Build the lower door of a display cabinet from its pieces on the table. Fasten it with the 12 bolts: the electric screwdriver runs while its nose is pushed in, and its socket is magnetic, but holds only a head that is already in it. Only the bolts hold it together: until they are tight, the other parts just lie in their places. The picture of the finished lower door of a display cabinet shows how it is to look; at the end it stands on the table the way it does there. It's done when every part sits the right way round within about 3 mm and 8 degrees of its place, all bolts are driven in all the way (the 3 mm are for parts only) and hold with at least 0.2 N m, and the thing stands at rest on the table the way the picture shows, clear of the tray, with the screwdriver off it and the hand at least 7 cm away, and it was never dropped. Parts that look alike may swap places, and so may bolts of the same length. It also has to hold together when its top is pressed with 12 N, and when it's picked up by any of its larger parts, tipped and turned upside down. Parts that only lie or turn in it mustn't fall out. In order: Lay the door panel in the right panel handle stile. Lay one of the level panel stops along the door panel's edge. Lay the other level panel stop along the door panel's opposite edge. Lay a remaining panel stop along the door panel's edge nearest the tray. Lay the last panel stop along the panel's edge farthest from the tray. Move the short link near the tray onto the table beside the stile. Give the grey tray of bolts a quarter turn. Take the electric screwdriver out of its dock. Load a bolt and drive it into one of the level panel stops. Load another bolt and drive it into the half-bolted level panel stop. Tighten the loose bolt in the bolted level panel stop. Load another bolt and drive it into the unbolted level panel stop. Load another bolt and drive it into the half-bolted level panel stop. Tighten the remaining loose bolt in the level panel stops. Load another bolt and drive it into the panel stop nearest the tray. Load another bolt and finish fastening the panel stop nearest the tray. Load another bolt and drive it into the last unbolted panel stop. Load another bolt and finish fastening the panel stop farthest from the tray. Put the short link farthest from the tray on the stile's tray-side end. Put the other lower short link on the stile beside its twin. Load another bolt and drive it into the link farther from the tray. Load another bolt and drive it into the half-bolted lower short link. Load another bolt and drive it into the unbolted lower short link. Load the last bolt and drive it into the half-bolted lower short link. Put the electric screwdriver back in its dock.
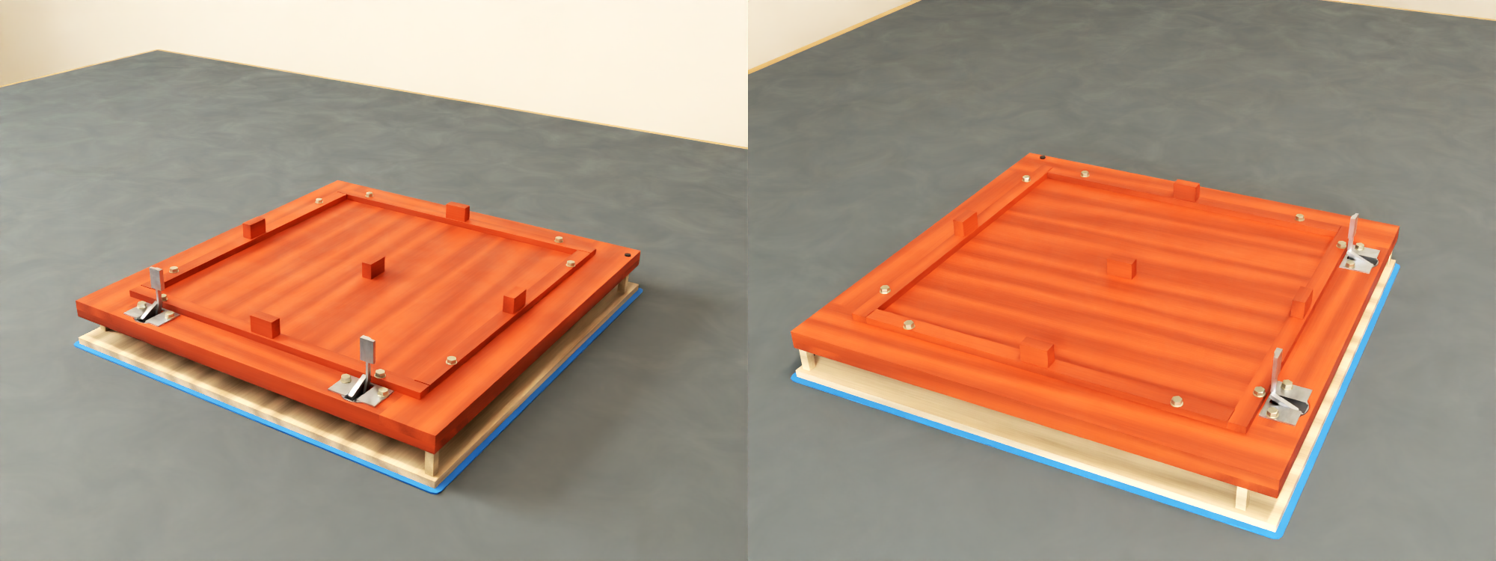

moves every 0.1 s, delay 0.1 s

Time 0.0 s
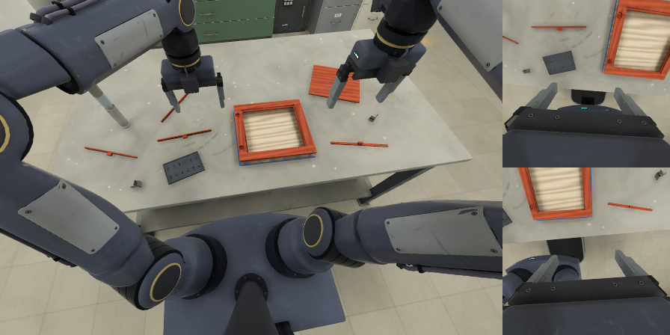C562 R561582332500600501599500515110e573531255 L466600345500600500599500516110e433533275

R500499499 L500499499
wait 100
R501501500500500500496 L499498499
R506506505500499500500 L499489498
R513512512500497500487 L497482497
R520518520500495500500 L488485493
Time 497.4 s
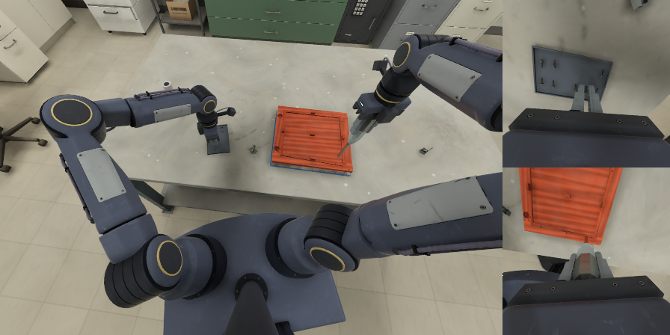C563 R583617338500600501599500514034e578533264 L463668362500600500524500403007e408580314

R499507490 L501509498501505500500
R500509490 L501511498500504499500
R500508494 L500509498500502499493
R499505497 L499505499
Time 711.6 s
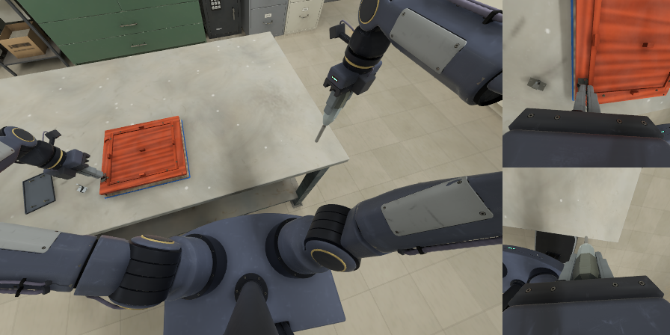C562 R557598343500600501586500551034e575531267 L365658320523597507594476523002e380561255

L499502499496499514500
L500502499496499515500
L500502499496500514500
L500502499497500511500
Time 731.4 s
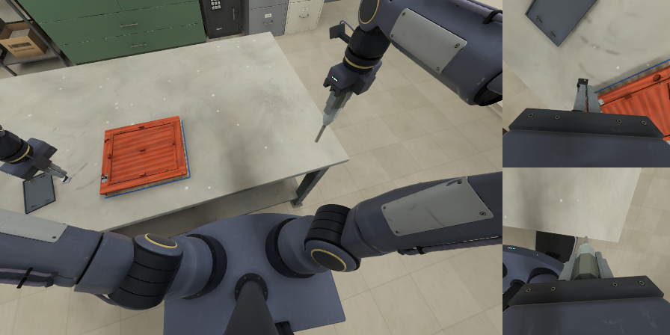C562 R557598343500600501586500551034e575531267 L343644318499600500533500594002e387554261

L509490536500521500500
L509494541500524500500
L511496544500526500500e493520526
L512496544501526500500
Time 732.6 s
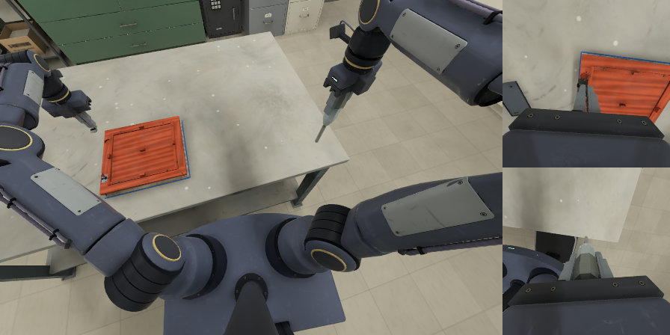C563 R557598343500600501586500551034e575531266 L354645365500600501596500528002e387578294

L500524500
L500517499
L500508499
hold
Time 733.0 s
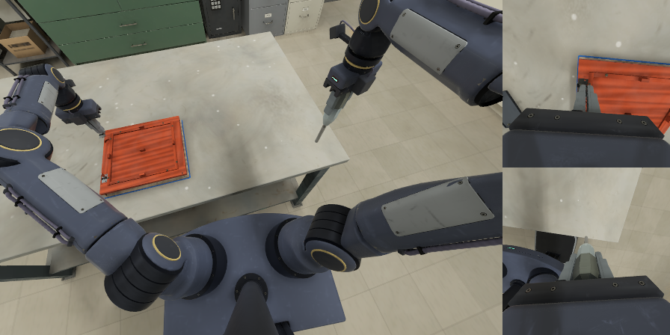C563 R557598343500600501586500551034e575531266 L354653365500600500596500527002e386581295

hold
L501499499
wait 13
L501502497502499494500
L501504494504498487500
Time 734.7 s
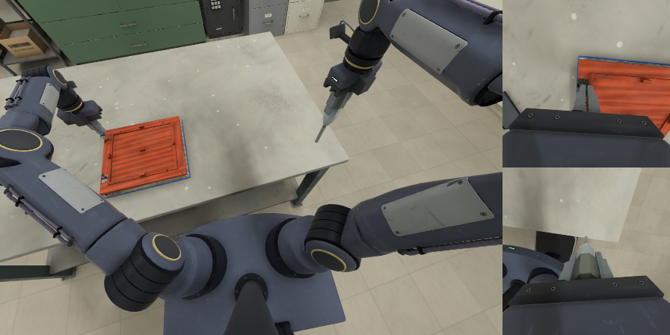C563 R557598343500600501586500551034e575531266 L354653365504600501596496528002e385582294

L499506492504498484500
L499505493504498486500
L500505496503499490500
L501504498
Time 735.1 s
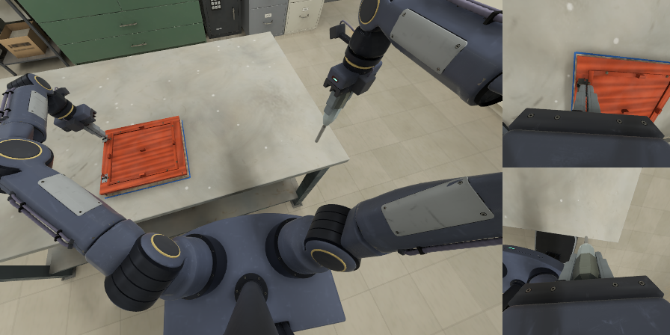C563 R557598343500600501586500551034e576531266 L354656363522597507593477530002e381589292

L501504499500500498500
L501503499
L500502499
L499502499
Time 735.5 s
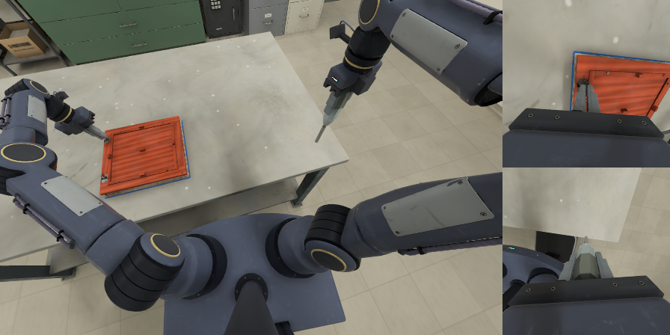C562 R557598343500600501586500551034e575531266 L354657363525596507592474530002e381591293

L499501498
L498501498500500501500
L497501498500500502500
L497501498499500503500
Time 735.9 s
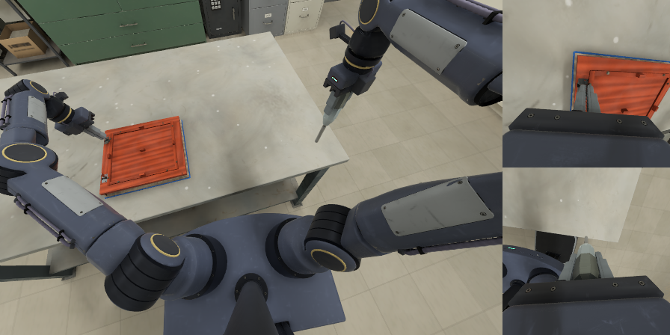C562 R557598343500600501586500551034e575531267 L353658362525596507592474529002e380591293

L498502498498499508500
L499502499496499514500e502482495
L500502499496500516500
L501502499496500514500
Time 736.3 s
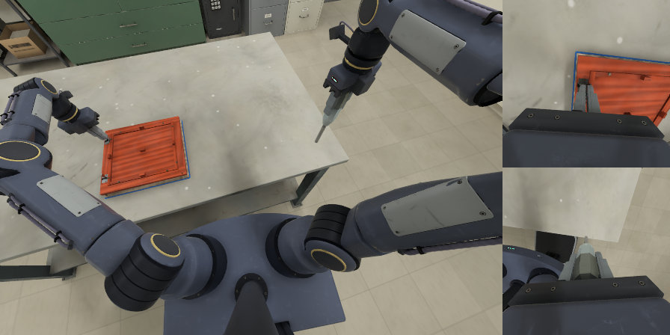C562 R557599343500600501586500551034e575531267 L354659363508600502595492530002e381586292

L501502499498500510500
L501502499499500507500
L500501499
L500502499
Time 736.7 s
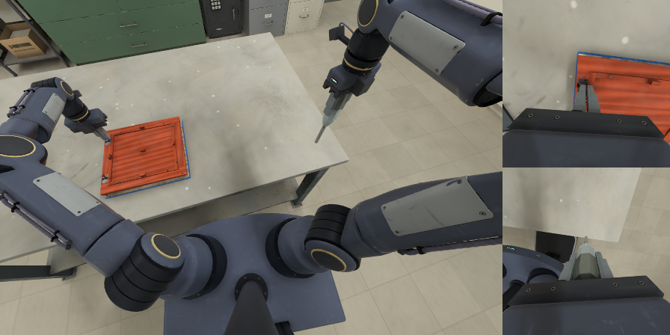C562 R557599343500600501586500551034e575531267 L355660363500600501595500530002e383582292

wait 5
L500501499500500500515
L500501499500500500510
hold
hold
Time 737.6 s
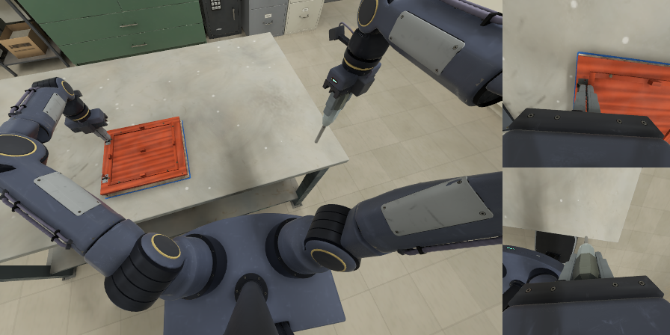C562 R557599343500600501586500551034e575531267 L355660363500600500595500531010e383582292

hold
hold
hold
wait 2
L500490499
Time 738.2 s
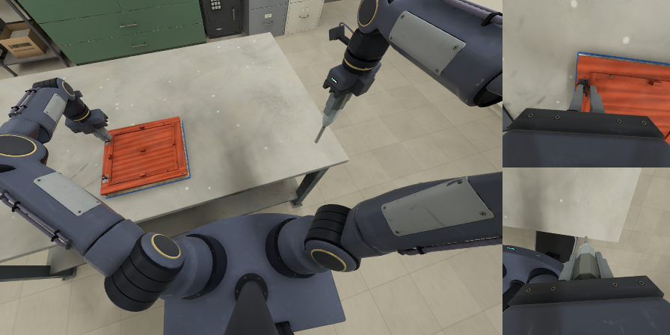C563 R557599343500600501586500551034e575531266 L355661363500600500595500531012e383582292

L500479498
L490478494
L478486488
L475494486
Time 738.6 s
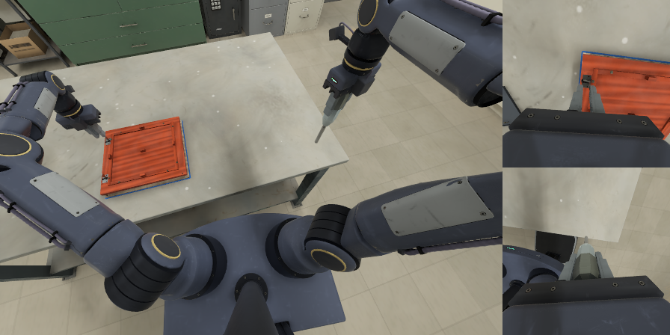C563 R557599343500600501586500551034e575531266 L350653360500600501595500531012e383580291

L481497488
L489498492
L496498496
hold
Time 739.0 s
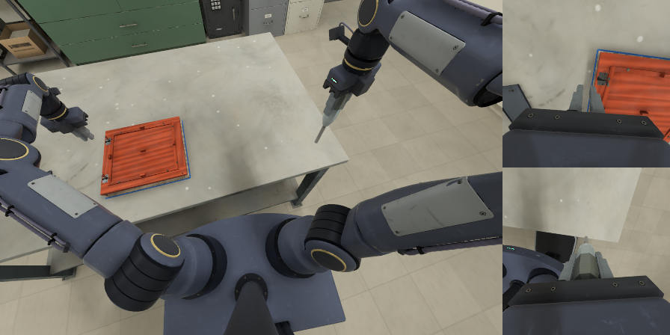C562 R557599343500600501586500551034e575531267 L344653357500600501595499531012e382581289

hold
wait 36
L505499501500498500500
L515498503500495500500
L527498505500492500503
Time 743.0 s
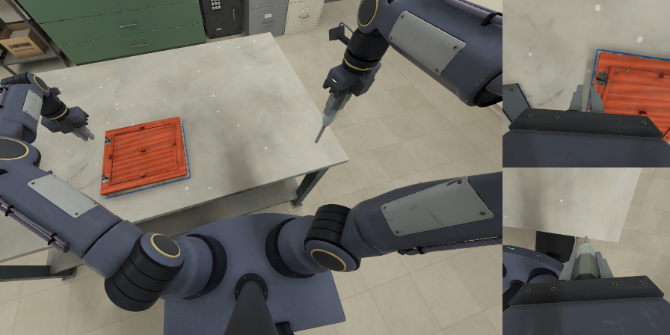C563 R557599343500600501586500551034e575531266 L347653358500600500594500534012e382580289

L537497508500488501500
L545496510500485500500e511485501
L548495510500485500500
L549496510500484500503
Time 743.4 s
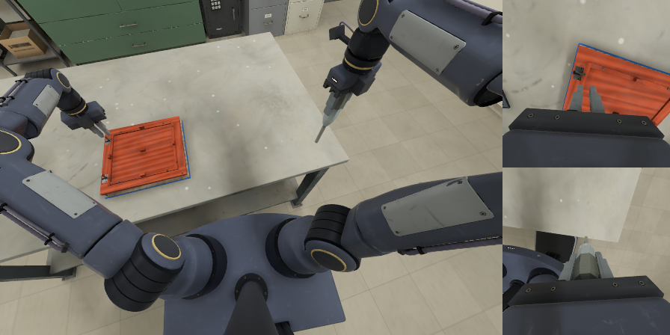C563 R557598343500600501586500551034e575531266 L365651362499600500585500552015e387572289

L549495510500484500495
L549496510500484500500
L548497509500484500500
L548497510500484499500e515493510
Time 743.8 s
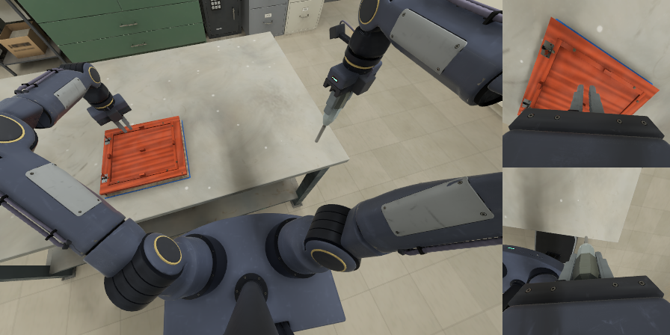C563 R557598343500600501586500551034e575531266 L386650367499600500570501571010e394565293

L548496510500484499500
L547496509500484500500
L548496509500484500500
L549496510500484500500
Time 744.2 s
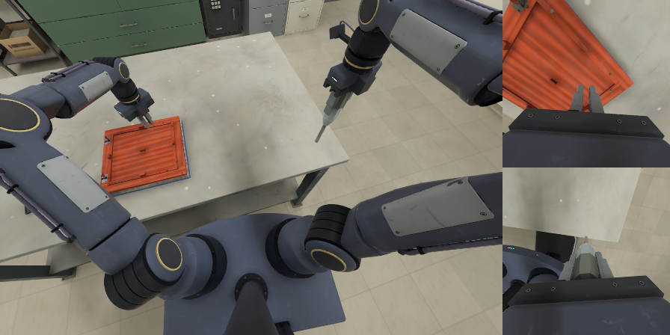C563 R557598343500600501586500551034e575531266 L409648372499600500548501587010e402562298

L549496510500484500500e520499514
L549496510501484500500
L548496510501484500500
L547496510500484500503
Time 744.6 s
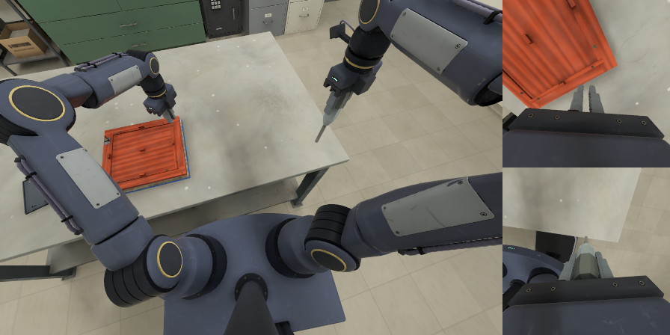C563 R557598343500600501586500551034e575531266 L428647376498600500529501596010e412561304

L547497510500484499500
L548497511500484499500
L546496511500484500500e527506516
L546497510500484500503
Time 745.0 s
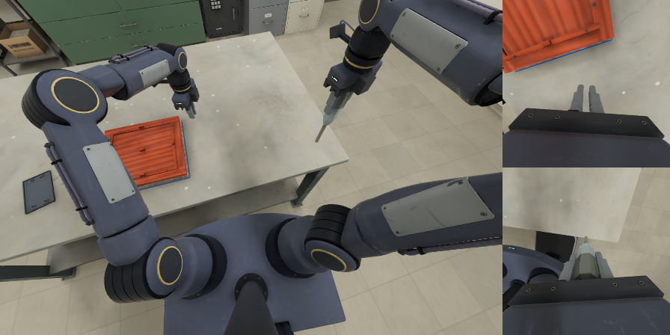C563 R557598343500600501586500551034e575531266 L449645381499600499505501600010e424563311

L542498509501486500503
L538498507501488500503
L527497505500491500503
L515498502500494500496
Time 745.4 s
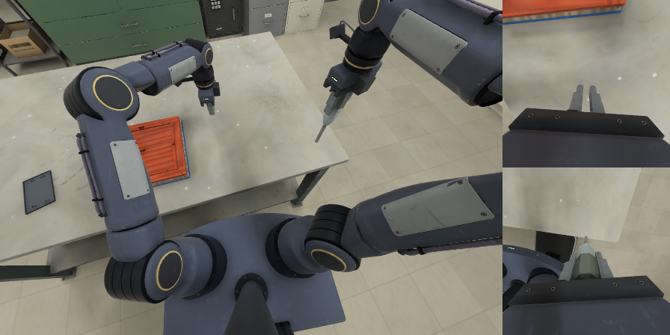C563 R557598343500600501586500551034e575531266 L465645385499600499485501599013e435565315

L506499500
hold
hold
hold
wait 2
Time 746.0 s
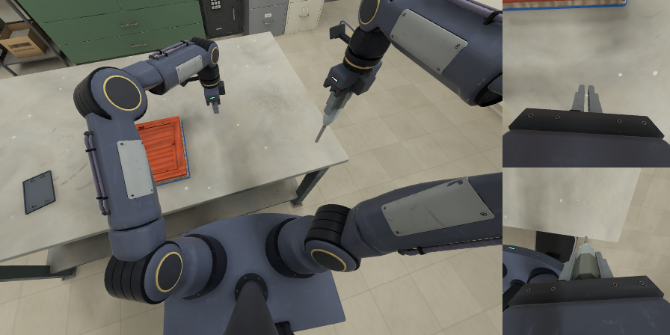C563 R557598343500600501586500551034e575531266 L466645385499600499484501599006e436565316

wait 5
B500506503
B499517509
B498531515
B498542520
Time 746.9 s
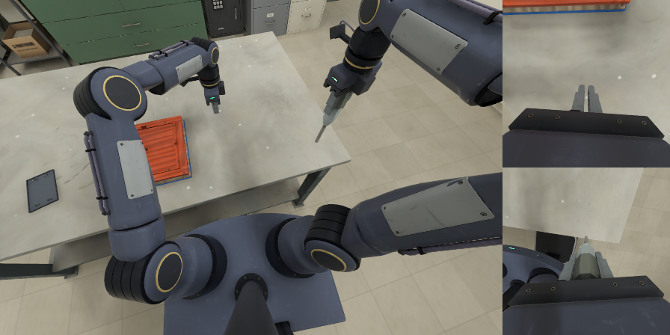C563 R556598343499600501586500551034e574531266 L465645385498600499484501599006e435565315

B497553525
B497558529
B496563531
L499499499 B496562531
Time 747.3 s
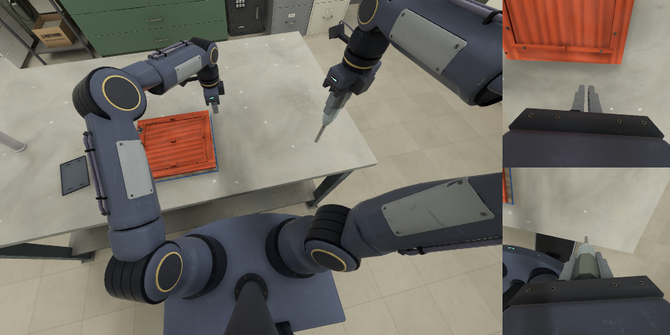C563 R557598343500600501586500551034e575531266 L466645385499600499484501599006e436565315

B496558529
B497553526
B498545523
B498534517
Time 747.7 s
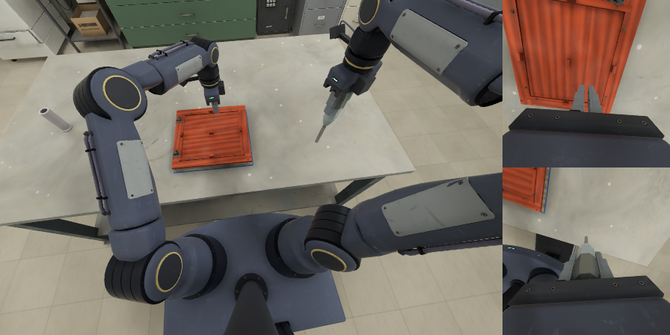C562 R557598343500600501586500551034e576531266 L466645385499600499484500599006e437565316

B499521511
B500509505
B501509504
B503519509
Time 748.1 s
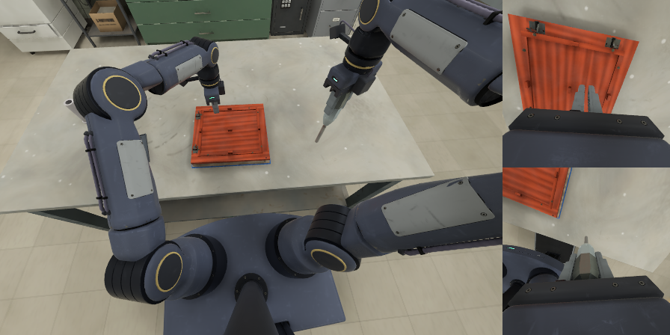C563 R557598343500600501586500551034e574531266 L466645385499600499484501599006e435565316

B506532516
B507543522
B508553526
B509558528
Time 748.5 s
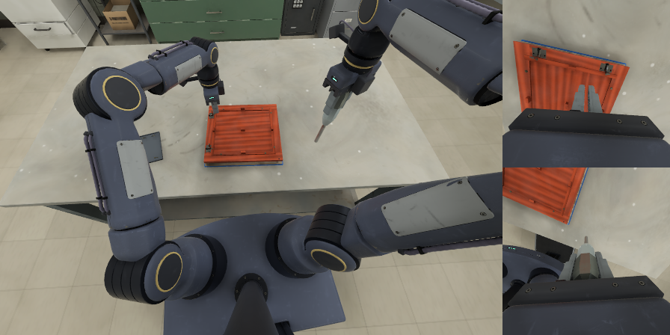C563 R556598343500600501586500551034e571531267 L465645385499600499484501599006e431565315

B509560530
B509560530
B509558529
B508551526
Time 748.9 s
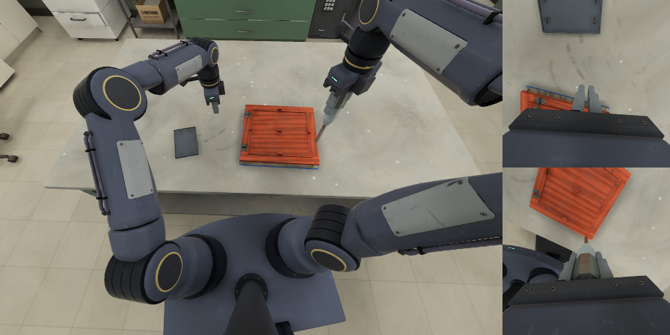C563 R557598343500600501586500551034e576531266 L466645385499600499484501599006e436565316

B506543522
B505533516
B503519509
hold
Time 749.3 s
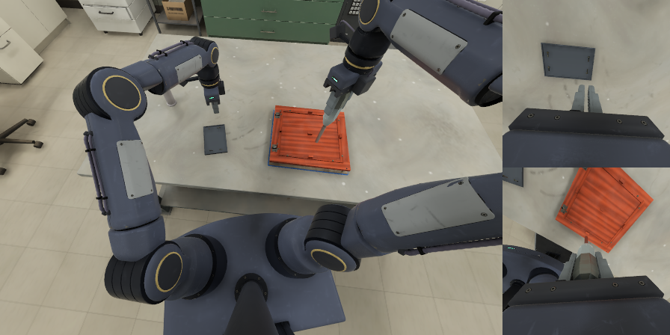C563 R557598343500600501586499551034e576531266 L467645385499600499484500599006e436565316

hold
hold
hold
hold
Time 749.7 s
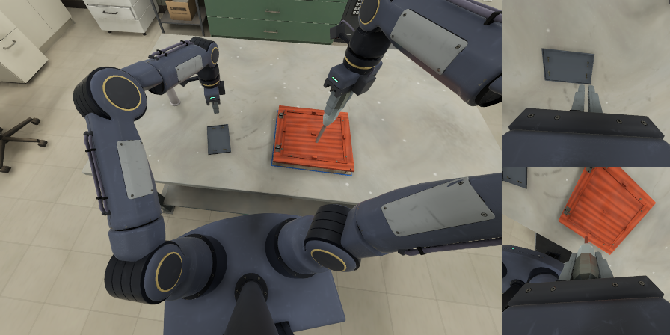C563 R557598343500600501586500551034e575531266 L466645385499600499484500599006e436565316

hold
hold
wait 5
R499498499
R494498504500502500500 L500507499
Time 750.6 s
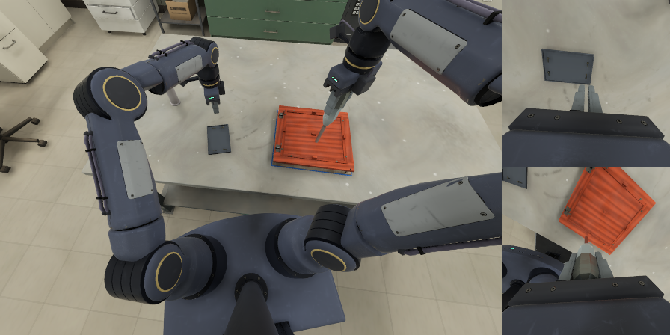C563 R557598343500600501586500551034e575531266 L466645385499600499484500599006e436565316

R488498512500504500500 L500517498
R481498521500506500500 L499529498
R475497527500507500500 L500535499
R472497531501508499500 L500534499
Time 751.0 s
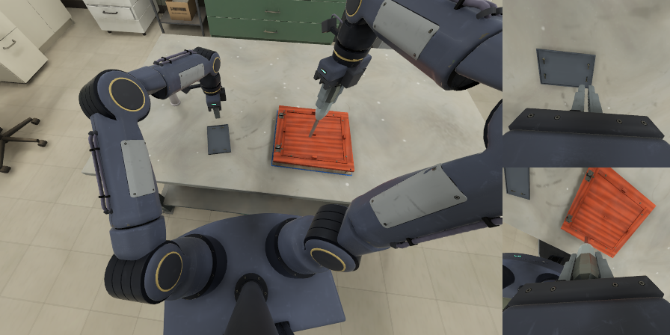C563 R550598351500600500590500543034e564529275 L466656385499600499484501599006e436569318

R471497532501509499500 L500529498
R470497532501509500500 L500523497
R470497533501509501500 L500517498
R471497533500510500500 L500509499
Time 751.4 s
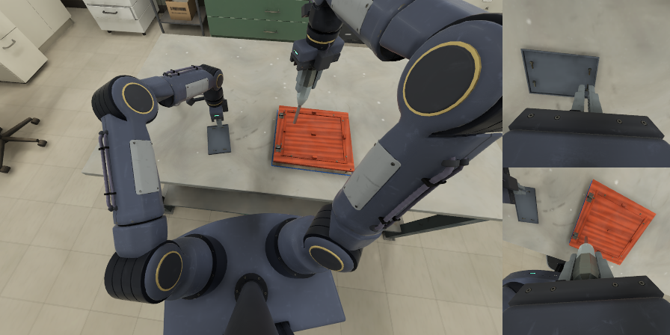C563 R537598366500600501595500531034e549531288 L467667384499600499484501599006e437573320

R472497533500510500500
R472498531501508500500
R475498528501507500500
R482497520501506500500
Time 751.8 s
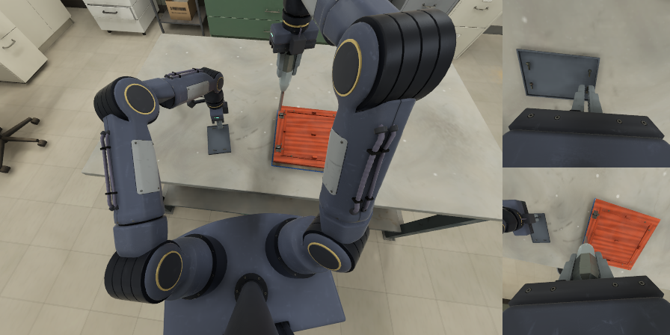C563 R524597381501600500599499517034e537538302 L467668384499600499484500599006e437574320

R488497513501505500500
R493497506
hold
R500498499
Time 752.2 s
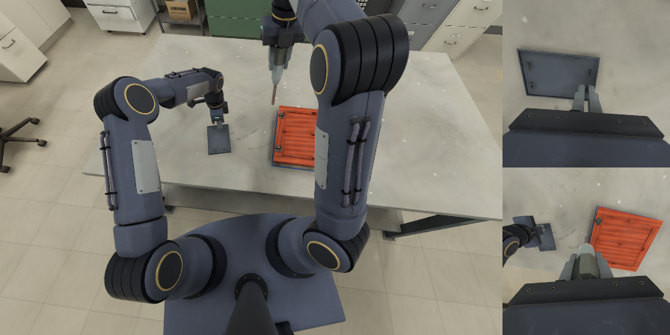C563 R522597384500600501599499514034e534540306 L467668384499600499484500599006e437573320

hold
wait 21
L499501500
L499506501501499500500
L499510501
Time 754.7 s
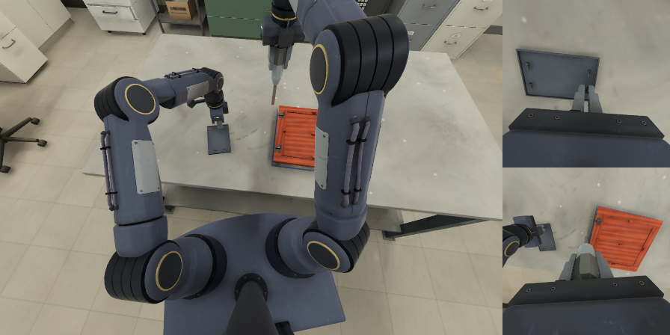C563 R522597384500600501599499514034e534540306 L467670385499600500483500599006e437574321

L499510499
L499507499
hold
L500502499500500500494
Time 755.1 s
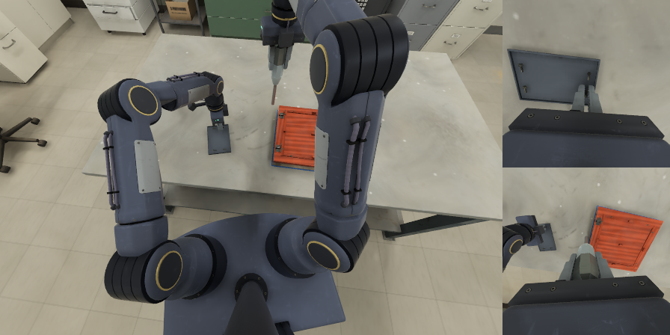C563 R522597384500600501599499514034e534540306 L466672385499600500483500599006e437576322

hold
hold
hold
hold
hold
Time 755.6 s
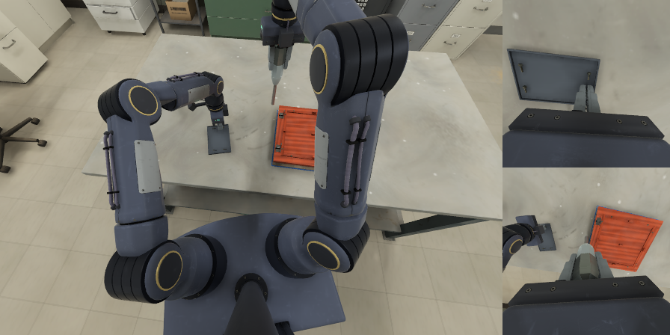C563 R522597384500600501599499514034e534540306 L466672385499600500483500599001e437576322

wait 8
L499496499
L499485499e496497498
L503475499500500497500
L509471498501500491500
L519476498502500483500
